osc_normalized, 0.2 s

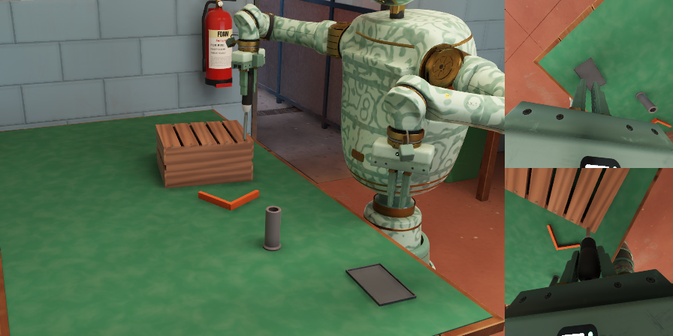R 364 -300 305, 0 0 -100, -87 -50 0, 31. L 369 441 255, 0 0 -100, 65 -76 0, 11. Base. Camera 1082 1272 741, -39 -84 -37, -91 42 2

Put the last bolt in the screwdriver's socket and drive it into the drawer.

[0.000, 0.000, 0.000, 0.000, 0.000, 0.000, 1.00, 0.000, 0.000, 0.000, 0.000, 0.000, 0.000, 0.80, 0.000, 0.000, 0.000]
